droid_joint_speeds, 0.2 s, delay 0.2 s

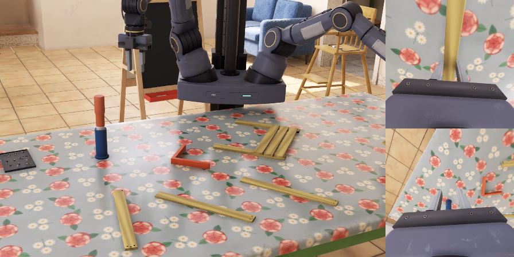R joints -30 22 -58 93 1 66 -6, 430 -369 1024, 0 0 -100, 34 94 0, 37. L joints 29 53 -33 58 15 59 84, 458 609 820, 0 0 -100, -68 -74 1, 30. Torso joints 510. Base. Camera 2128 -153 1446, -93 0 -36, -1 100 2

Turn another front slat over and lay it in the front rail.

[0.00, 0.00, 0.00, 0.00, 0.00, 0.00, 0.00, 0.66, 0.00, -0.01, 0.00, 0.01, 0.00, 0.00, 0.00, 0.81, 0.000, -0.003, -0.012, 0.04]
